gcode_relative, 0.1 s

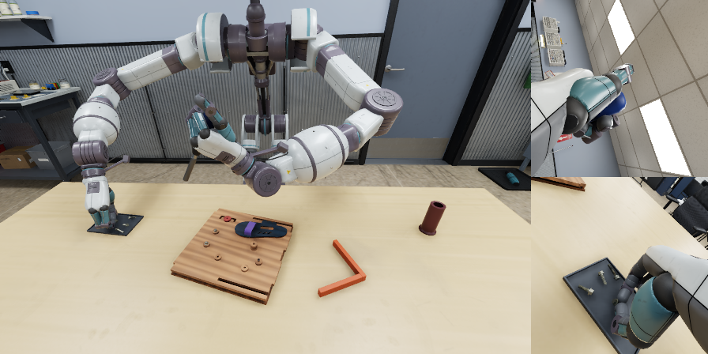R 663 -470 2, 1 -1 -100, 94 34 0, 0, tips 24 48 134, 28 68 135, 8 54 92. L 707 -81 426, -46 -51 73, -86 44 -25, 0, tips 86 -117 98, 31 -42 89, 7 -41 73. Base. Camera 1233 127 550, -85 -9 -52, -8 100 -3

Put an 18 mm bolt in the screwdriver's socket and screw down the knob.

T1 G91 G1 X0.5 Y-0.1 Z-0.7
T1 M100 (thumb) 0.0 -0.9 0.0
T1 M100 (index) 0.1 1.2 0.2
